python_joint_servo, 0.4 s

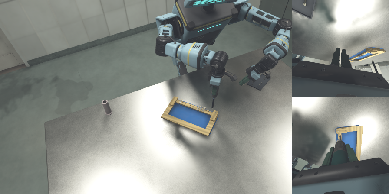R joints 142 30 -106 73 110 -91 -6, 610 -213 241, 0 1 -100, 72 -69 0, 36. L joints 110 34 -89 91 113 -64 96, 509 54 81, -20 -57 -80, 77 -60 24, 8. Torso joints 358. Base. Camera 1320 -745 1197, -65 14 -75, 33 93 -12
right.servo_j([2.485, 0.521, -1.852, 1.269, 1.919, -1.580, -0.101])
right.gripper.move(0.036)
left.servo_j([1.927, 0.595, -1.560, 1.589, 1.979, -1.118, 1.676])
left.gripper.move(0.008)
torso.move(0.358)
base.move(0.000, 0.000, 0.000)

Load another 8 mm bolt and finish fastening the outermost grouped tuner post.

right.servo_j([2.418, 0.473, -1.855, 1.105, 1.885, -1.558, -0.213])
right.gripper.move(0.000)
left.servo_j([2.099, 0.675, -1.730, 1.703, 1.679, -1.273, 1.586])
left.gripper.move(0.009)
torso.move(0.356)
